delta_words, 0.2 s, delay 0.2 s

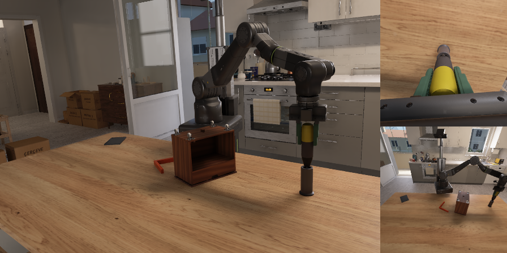R 365 317 1016, 0 100 1, 89 0 -45, 38. Base. Camera 503, -2 23 97, 100 7 0

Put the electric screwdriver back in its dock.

R down 2 near 1 close 37 B500500500
